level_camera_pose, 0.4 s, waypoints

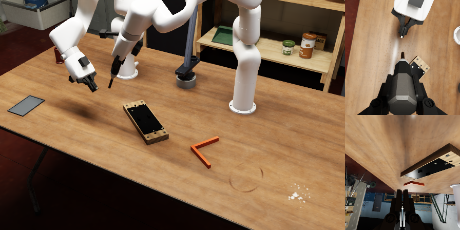R -346 878 1434, 54 71 -44, 57 7 82, 2. L -209 717 1355, -38 89 27, 35 -13 93, 30. Camera 1049, 0 58 81, 100 0 0
R413719609554571456557507582002 L448679589462589527535487593030

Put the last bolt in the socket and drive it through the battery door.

R425720606557568454563500578000 L448679589462589527535487593000
